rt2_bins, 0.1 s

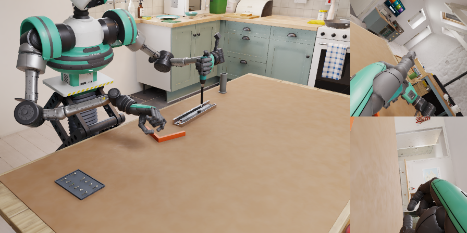R 556 -60 98, 71 -30 -64, 61 72 33, 1, tips 18 35 106, 18 59 108, 6 43 74, -10 40 66, -22 39 60. L 460 261 296, -44 -90 2, -90 44 2, 0, tips 65 -96 79, 22 -51 85, 5 -48 85, -12 -46 84, -30 -56 82. Base. Camera 1334 -843 658, -60 69 -41, 75 66 1

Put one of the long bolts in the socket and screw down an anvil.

0 125 115 126 138 134 121 254 128 128 128 128 128 128 128 128 128 128 128 128 128 128 128 120 142 125 128 129 134 255 128 128 128 128 129 128 128 128 128 128 128 128 128 128 128 128 128 128
